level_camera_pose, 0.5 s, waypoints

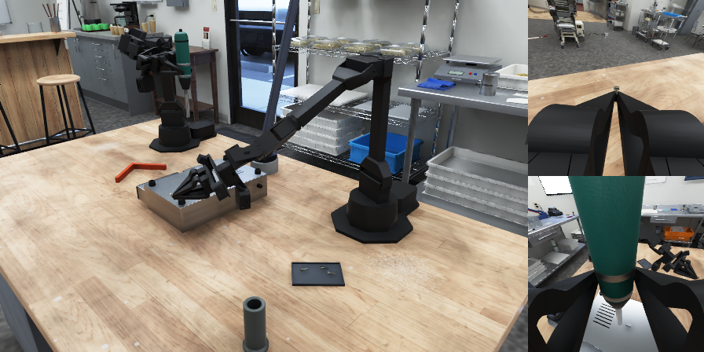R -223 200 1142, 85 33 -40, -42 0 -91, 37. L -196 409 799, -88 42 -24, -29 -7 95, 2. Camera 587, -1 41 91, 100 2 0
R444550535585533460458500409037 L451602450412542476471493595002

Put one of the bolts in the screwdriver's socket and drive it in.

R444550535585533460458500409027 L436595488404518523522497597000
